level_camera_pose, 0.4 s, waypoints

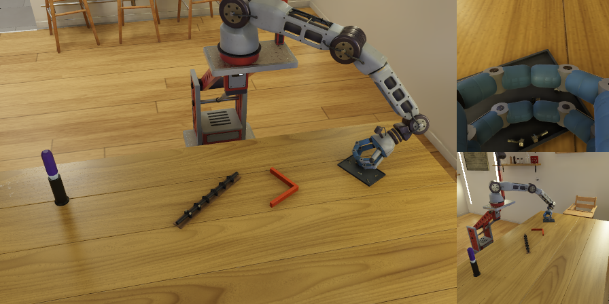R 481 1102 1260, -81 53 -24, -29 0 96, 0, tips 18 -7 130, 18 5 129, -18 7 130, -18 -7 130. Base. Camera 1125, 0 64 76, 100 -1 0
R620776565419553476471500596000t500500500i500500500m500500500r500500500 B500500500

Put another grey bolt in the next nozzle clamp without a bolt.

R620775565419553476471500596000t500506497i500491495m500491494r500509494
